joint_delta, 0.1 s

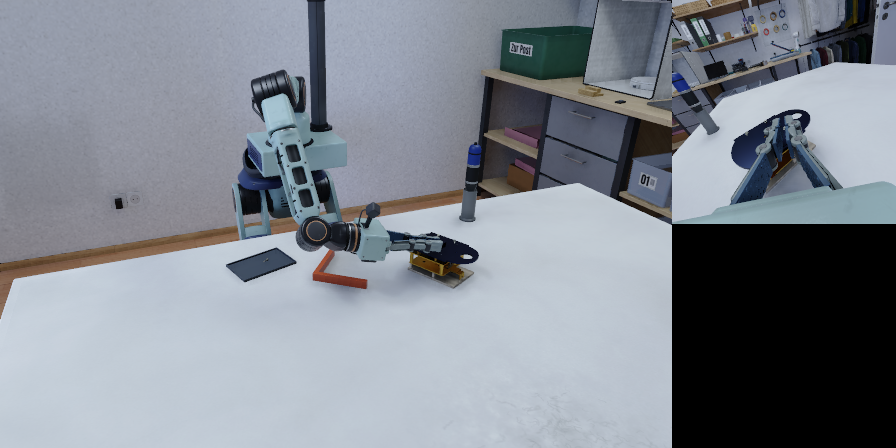R joints 22 73 17 73 67 72 39, 647 154 97, 16 97 -19, 99 -16 0, 6. Torso joints 315. Base. Camera 1581 -430 663, -85 32 -43, 35 93 -1

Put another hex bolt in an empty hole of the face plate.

R500501500501500499497494 B500500500
